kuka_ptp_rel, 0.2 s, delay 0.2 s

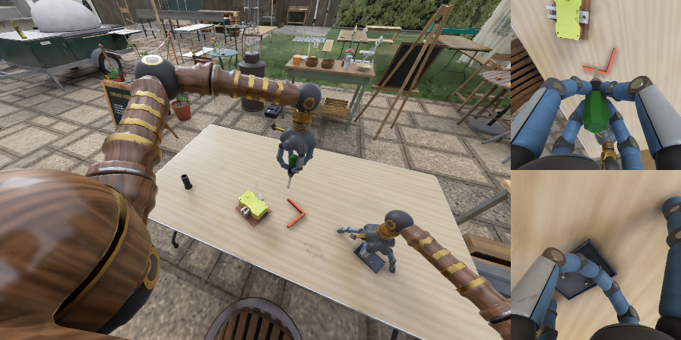R joints 69 59 -106 103 56 -84 65, 589 -334 774, 0 0 -100, 92 -40 0, 0, tips 0 -8 162, 125 0 172, 0 8 162, -124 0 173. L joints 35 105 -96 106 103 -80 -81, 645 84 1133, 0 0 -100, 87 49 0, 25, tips 0 22 178, 22 0 179, 0 -22 178, -22 0 178. Torso joints 391. Base. Head 23 46. Camera 112 30 1637, 64 27 -72, 38 -92 0

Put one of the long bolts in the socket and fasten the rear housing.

R: PTP_REL {A1 -0.12, A2 0.08, A3 0.20, A4 0.06, A5 0.13, A6 -0.17, A7 0.05}
R: SET_index({index_x 4.2, index_y 0.0, index_z -2.1})
R: SET_middle({middle_x 0.0, middle_y 1.0, middle_z 0.0})
R: SET_ring({ring_x -4.1, ring_y 0.0, ring_z -2.6})
L: GRIP(10.2)
L: SET_thumb({thumb_x 0.0, thumb_y 0.0, thumb_z 1.0})
